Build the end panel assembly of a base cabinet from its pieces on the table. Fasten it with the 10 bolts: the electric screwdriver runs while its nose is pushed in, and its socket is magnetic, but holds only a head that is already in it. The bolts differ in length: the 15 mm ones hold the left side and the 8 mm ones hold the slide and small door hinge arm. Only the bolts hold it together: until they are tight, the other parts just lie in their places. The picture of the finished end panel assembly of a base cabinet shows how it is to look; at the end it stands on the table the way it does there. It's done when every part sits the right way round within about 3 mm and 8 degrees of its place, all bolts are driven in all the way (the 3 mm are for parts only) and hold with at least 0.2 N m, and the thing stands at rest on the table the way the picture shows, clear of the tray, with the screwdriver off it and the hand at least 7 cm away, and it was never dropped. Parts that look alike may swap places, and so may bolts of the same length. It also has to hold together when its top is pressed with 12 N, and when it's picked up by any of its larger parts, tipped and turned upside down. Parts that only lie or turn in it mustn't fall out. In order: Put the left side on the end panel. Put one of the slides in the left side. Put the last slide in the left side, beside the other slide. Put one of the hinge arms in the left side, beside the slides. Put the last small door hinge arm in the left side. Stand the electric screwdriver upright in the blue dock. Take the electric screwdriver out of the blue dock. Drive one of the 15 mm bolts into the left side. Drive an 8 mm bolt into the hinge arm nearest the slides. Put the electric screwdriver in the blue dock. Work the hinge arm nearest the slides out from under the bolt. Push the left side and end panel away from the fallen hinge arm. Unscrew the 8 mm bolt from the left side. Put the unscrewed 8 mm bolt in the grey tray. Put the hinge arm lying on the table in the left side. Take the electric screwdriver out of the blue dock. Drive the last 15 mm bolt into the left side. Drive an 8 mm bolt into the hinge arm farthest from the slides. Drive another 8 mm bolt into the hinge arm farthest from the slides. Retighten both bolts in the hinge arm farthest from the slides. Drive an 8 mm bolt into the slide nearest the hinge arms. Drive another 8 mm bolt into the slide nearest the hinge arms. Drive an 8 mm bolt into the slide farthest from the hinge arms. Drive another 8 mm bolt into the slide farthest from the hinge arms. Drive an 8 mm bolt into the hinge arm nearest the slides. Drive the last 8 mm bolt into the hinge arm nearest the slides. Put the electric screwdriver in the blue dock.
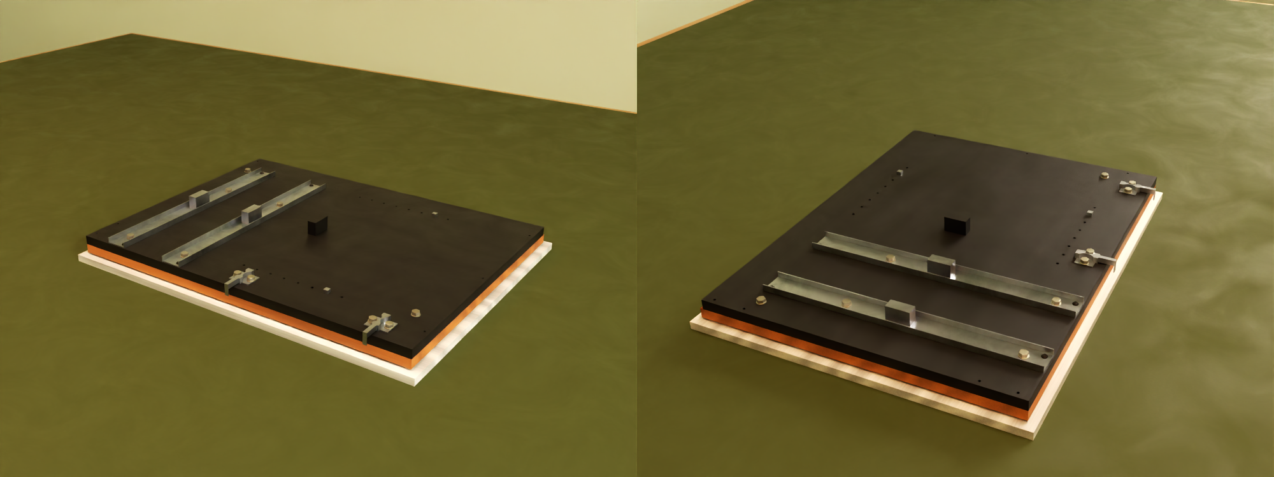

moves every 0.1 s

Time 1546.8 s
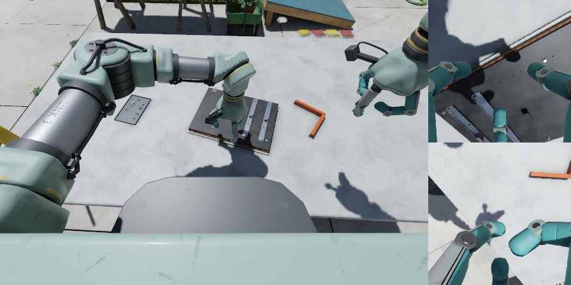C559 R587582319500600500590500544010t500500647i517510608m483510609e635519268 L513631342499600499405500532075t500545646i540477647m461477647e448558324 E500559

L454470509
L447470511
L444470512
L446471512
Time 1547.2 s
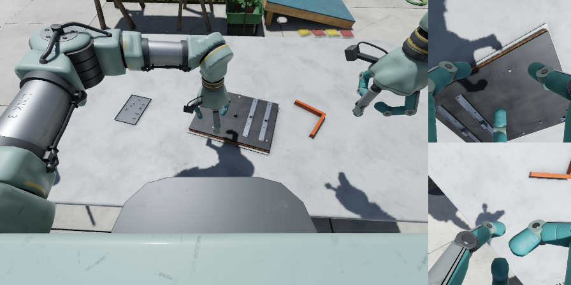C559 R587582319500600500590500544010t500500647i517510608m483510609e635519268 L500623345500600499405500532076t500546647i540477647m460477647e434551323 E500559

L449474511
L458480508
L469485506
L480491503
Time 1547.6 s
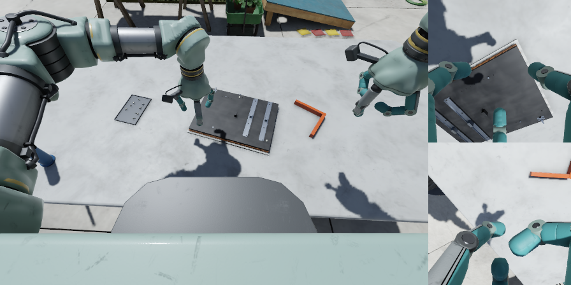C559 R587582319500600500590500544010t500500647i517510608m483510609e636519268 L486616349500600499405500532076t500546647i540477647m460477647e423546321 E500559

hold
hold
hold
hold
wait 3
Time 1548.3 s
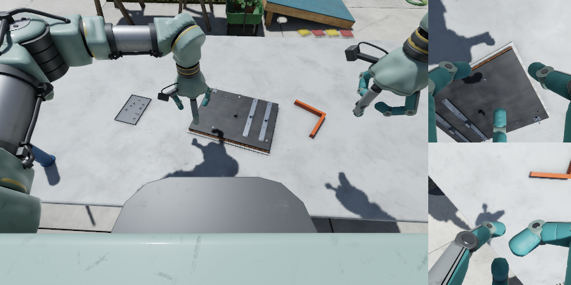C559 R587582319500600500590500544010t500500647i517510608m483510609e636519268 L484615349499600499405500532076t500546647i540477647m460477647e421545321 E500559

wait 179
Lt500498500i498501500m501501500
L501499500500502500500t500497500i496502500m505503499
L504500501500506500500t500490499i488507498m512507498
L510502503500513500500t500482496i478513494m523513493
L516503506500521500500t500477494i473516490m527515490
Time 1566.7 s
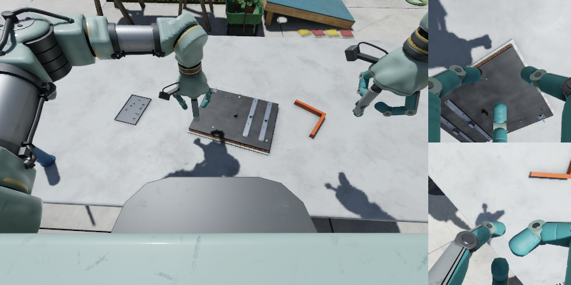C559 R587582319500600500590500544010t500500647i517510608m483510609e636519268 L486616350499600499408500539044t500533645i525486644m475486643e422545321 E500559

L524505509500531500500t500504501i505497502m494496502
L531507511500539499500t500507503i510494505m489493505
L537509513500546499500t500513504i517490506m483490506
L540511514500550499500t500502501i505497501m494497501
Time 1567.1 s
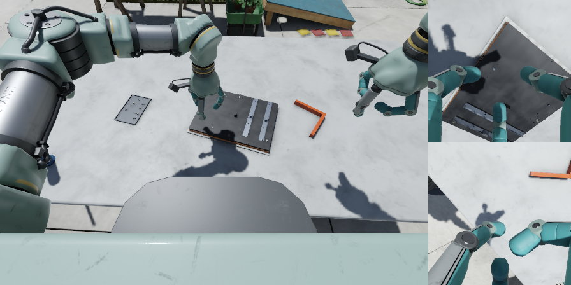C559 R587582319500600500590500544010t500500647i517510608m483510609e636519268 L494618353499600499425500567054t500536646i530483646m470482646e432545323 E500559

L542511515501553499500t500501500i502499500m498499500
L542510516501554499500t500499500i499500500
L542509516501554499500t500497499i496502499m504502499
L542508516501553500500t500493499i491505498m509505498
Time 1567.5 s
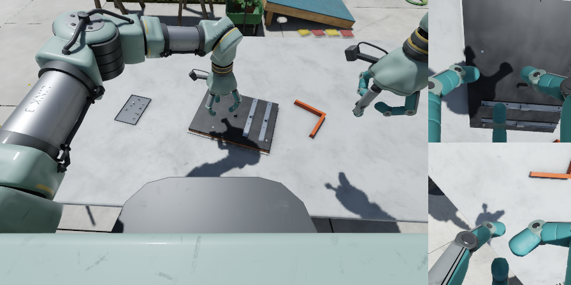C559 R587582319500600500590500544010t500500647i517510608m483510609e635519268 L506622358500600499472501596056t500536646i531482646m469482646e447546324 E500559

L539510514501548500500t500499500i500500501m500500501
L535511512501542500500t500502501i503499501m498499501
L526514508501533499500i505497501
L518516505501525499500
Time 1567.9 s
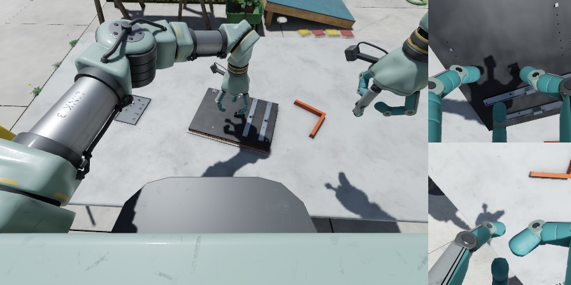C559 R587582319500600500590500544010t500500647i517510608m483510609e635519268 L517625363499600499518501598054t500536647i530483647m470483647e462549323 E500559

L510517502501516499500
L505516501
L502514500
L500509499500501500500
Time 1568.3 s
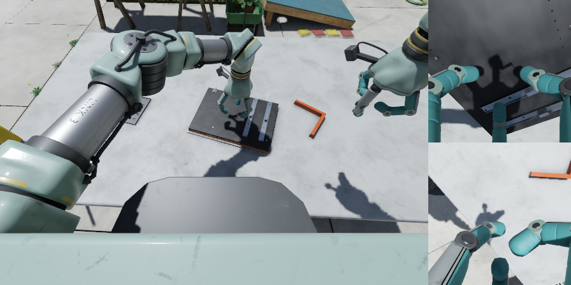C559 R587582319500600500590500544010t500500647i517510608m483510609e635519268 L520631364500600500531500595055t500536647i531482646m470482647e466553322 E500559

L500505499
hold
L499500498
hold
hold
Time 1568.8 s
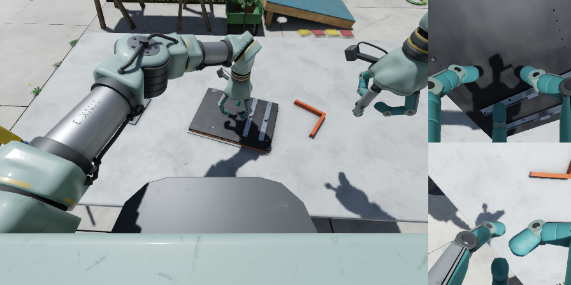C559 R587582319500600500590500544010t500500647i517510608m483510609e635519268 L521632364500600499531501595055t500536647i531482646m469482647e467554322 E500559

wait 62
L499499499
L499501499
L499504498
L499506498
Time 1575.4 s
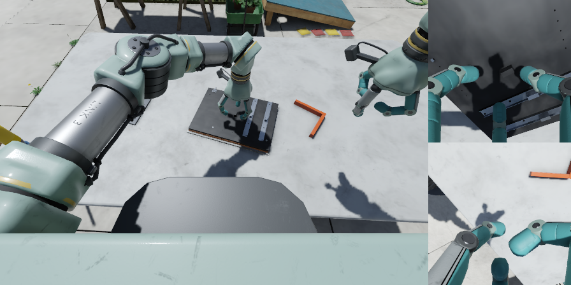C559 R587582319500600500590500544010t500500647i517510608m483510609e635519268 L521633364500600499531501595055t500536647i531482646m469482647e467555322 E500559

L499507498
L499507498
L499507498
L498507498
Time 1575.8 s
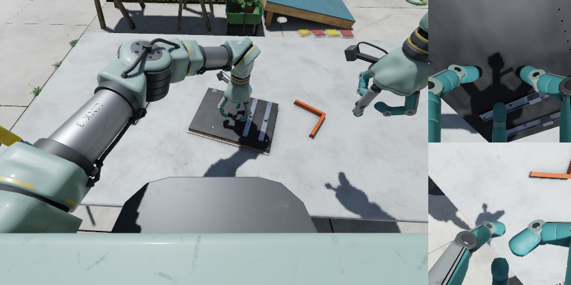C559 R587582319500600500590500544010t500500647i517510608m483510609e635519268 L521636364500600499531501595055t500536647i531482646m469482647e468557321 E500559

L498507499
L498507499
L499506499
L499505499
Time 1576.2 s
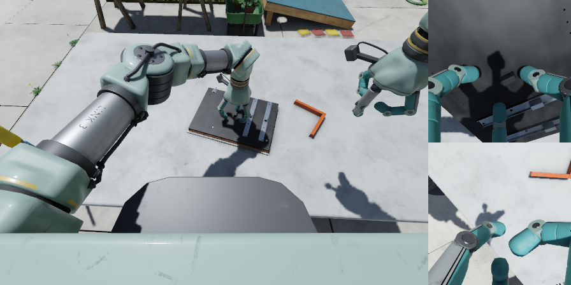C559 R587582319500600500590500544010t500500647i517510608m483510609e635519268 L521638364500600499531501595055t500536647i531482646m469482647e468558321 E500559

L499504498
L499503498
L499502498
hold
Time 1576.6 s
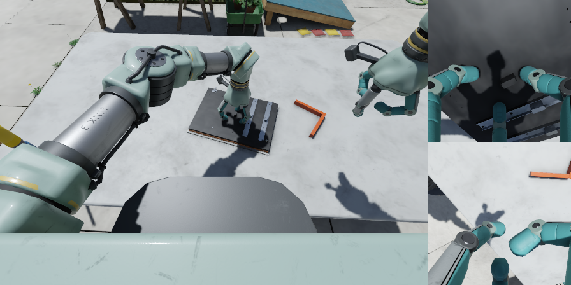C559 R587582319500600500590500544010t500500647i517510608m483510609e635519268 L521640364500600499531501595055t500536647i531482646m469482647e469559321 E500559

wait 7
L498499498
L498499497
L497499496
L497499494
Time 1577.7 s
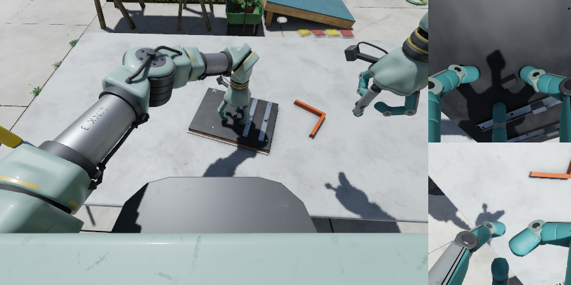C559 R587582319500600500590500544010t500500647i517510608m483510609e635519268 L521640363500600499531501595055t500536647i531482646m469482647e468560321 E500559

L496499493
L496499492
L497499492
L497499492
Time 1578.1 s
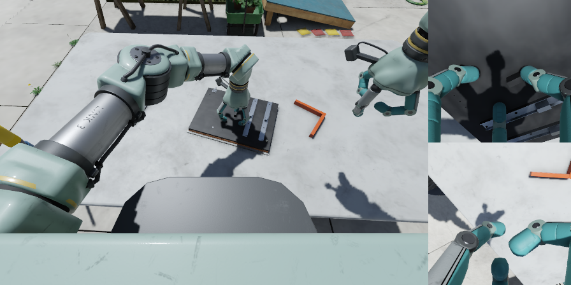C559 R587582319500600500590500544010t500500647i517510608m483510609e635519268 L520640362500600500531500595056t500536647i531482646m469482647e466559321 E500559

L497499492
L497499492t500497499
hold
Lt500494499
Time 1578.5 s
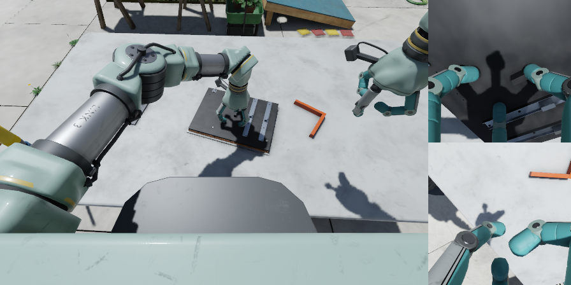C559 R587582319500600500590500544010t500500647i517510608m483510609e635519268 L519640360500600500531500595059t500541647i531482646m469482647e464559322 E500559

Lt500496499m501501500
L498499496t500490497i491505497m510506497
Lt500482495i482511493m519511493
Lt500476493i475514489m524514489
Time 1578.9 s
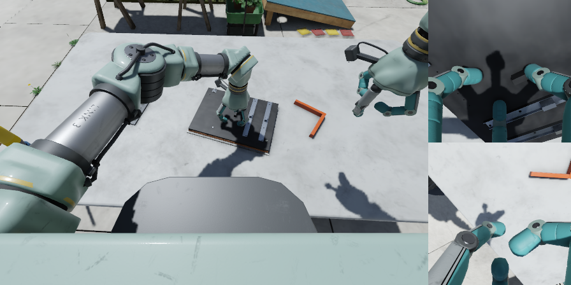C559 R587582319500600500590500544010t500500647i517510608m483510609e635519268 L519640360500600500531500595053t500542647i528484645m474485645e464558322 E500559

Lt500497500i507496502m492495502
Li515491506
Lt500506503m481489507
Lt500503501
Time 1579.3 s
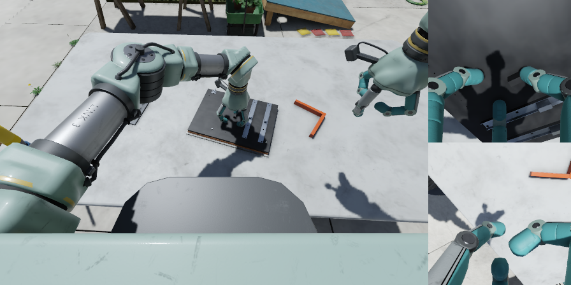C559 R587582319500600500590500544010t500500647i517510608m483510609e635519268 L519640360500600500531500595047t500536646i526485645m475485645e464559322 E500559

Lt500500501
hold
Li502499500
hold
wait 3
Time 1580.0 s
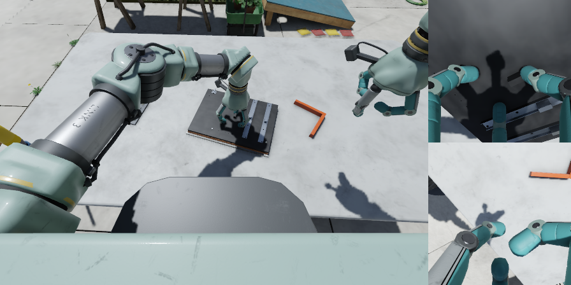C559 R587582319500600500590500544010t500500647i517510608m483510609e635519268 L519640360500600500531500595056t500536647i532482646m469482646e464559322 E500559

Lt500500499
hold
hold
hold
Li499500500
hold
Lm499500500
hold
hold
Li499501500
Li499501501
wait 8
Li500500499
hold
hold
hold
hold
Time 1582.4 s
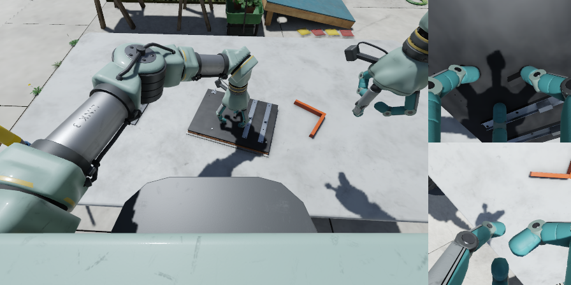C559 R587582319500600500590500544010t500500647i517510608m483510609e635519268 L519640360500600499531501595056t500537646i531482646m469482646e464559322 E500559

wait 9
Lm500499500
hold
hold
hold
L499497499
Lm500500501
hold
L499499498m500501500
L499500498
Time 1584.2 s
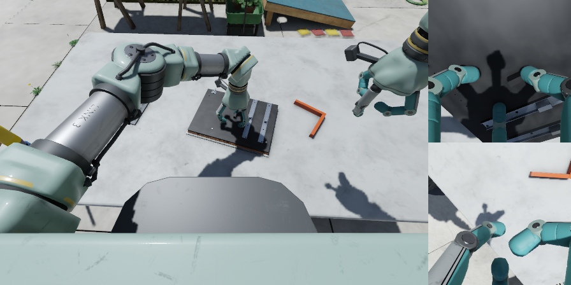C559 R587582319500600500590500544010t500500647i517510608m483510609e635519268 L519640360500600499531501595056t500537646i531482646m469482647e464558322 E500559

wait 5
Lt500499500m500499500
L499499497t500499501
L498499496
L498499494
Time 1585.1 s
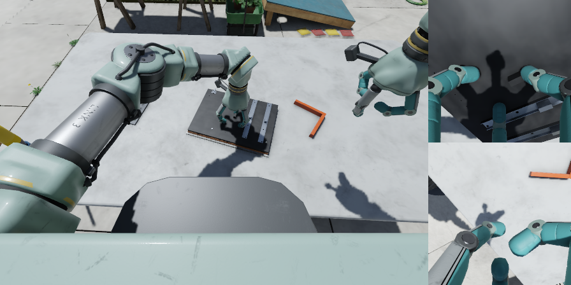C559 R587582319500600500590500544010t500500647i517510608m483510609e635519268 L519640360500600500531500595056t500537647i531482646m469482646e464559322 E500559

L497499492t500498500
L497499491
L497499490
L496499489t500494499
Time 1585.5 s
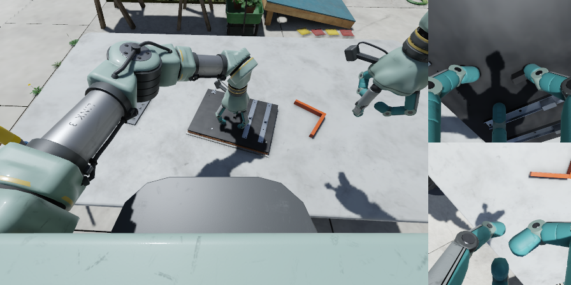C559 R587582319500600500590500544010t500500647i517510608m483510609e635519268 L519640358500600500531500595059t500541648i531482646m469482646e462558322 E500559

L496499488
L495500487t500490498
L495500487
L495500486t500487497
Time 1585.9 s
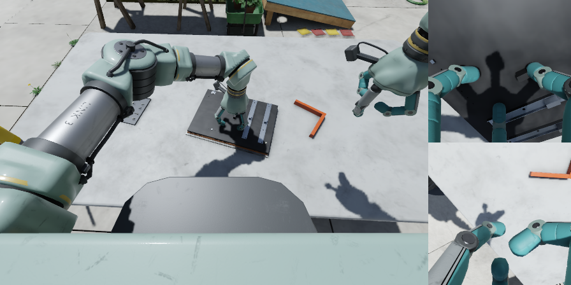C559 R587582319500600500590500544010t500500647i517510608m483510609e635519267 L518640356500600501531499595061t500545648i531482646m469482646e460557322 E500559

L495500486t500486497
L500499500500500500500t500488498
L501499503500500500500t500490498
Lt500492499
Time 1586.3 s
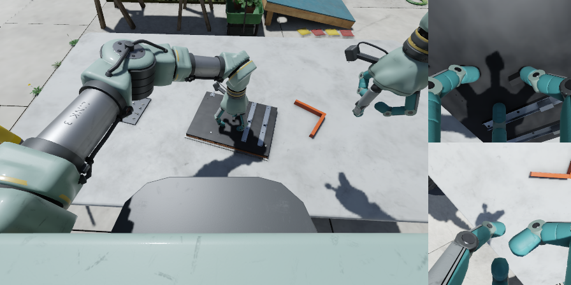C559 R587582319500600500590500544010t500500647i517510608m483510609e635519268 L518640356500600501531499595055t500536646i531482646m469482646e459557323 E500559

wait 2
Lt500498500
Lt500499500
Lt500500501
Lt500501500
hold
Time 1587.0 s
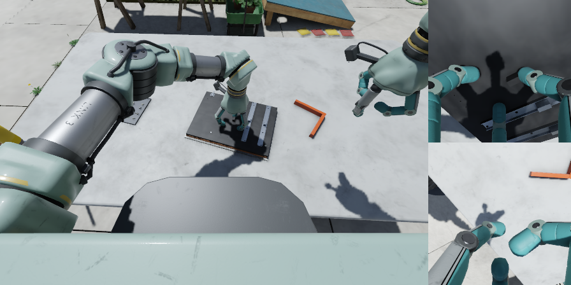C559 R587582319500600500590500544010t500500647i517510608m483510609e635519268 L518640356500600500531500595054t500534646i531482646m469482646e460557323 E500559

L499499499t500501499
L499500500499500500500t500501500
L499499501t500502500
L500498502
L501497503
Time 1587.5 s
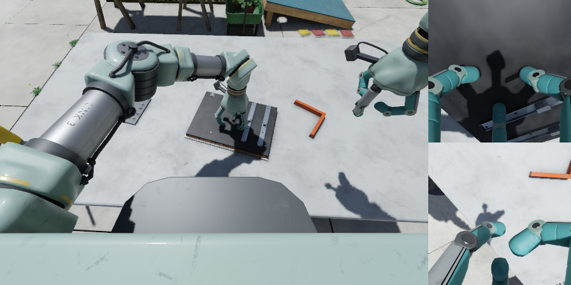C559 R587582319500600500590500544010t500500647i517510608m483510609e635519268 L518640357500600500531501595055t500535646i531482646m469482646e461558322 E500559

L501494503
L501491502
L500487501
L500483500
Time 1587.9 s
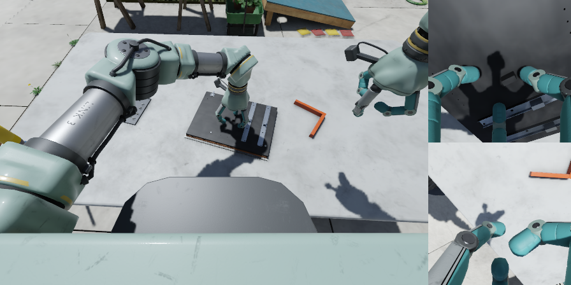C559 R587582319500600500590500544010t500500647i517510608m483510609e635519268 L519638358500600499531501595055t500536646i531482646m469482646e462557322 E500559

L498477499
L496471499
L487468500
L476467501
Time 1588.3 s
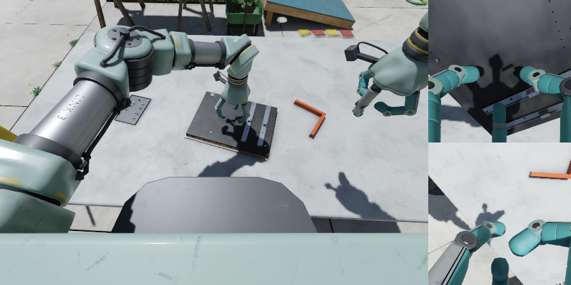C559 R587582319500600500590500544010t500500647i517510608m483510609e635519268 L517630358500600500531500595055t500536646i531482646m469482646e460552323 E500559

L461468503
L448469504
L439470506
L434471507
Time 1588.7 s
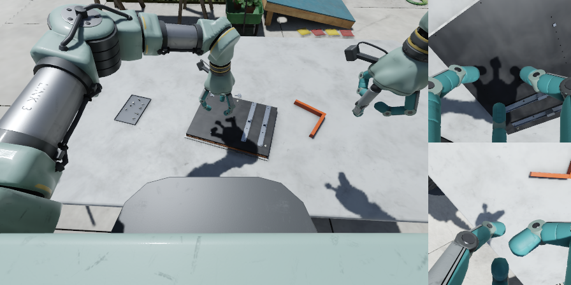C559 R587582319500600500590500544010t500500647i517510608m483510609e635519268 L505622360500600500531500595055t500536646i531482646m469482646e446544324 E500559

L432472506
L432471506
L434471505
L436472504
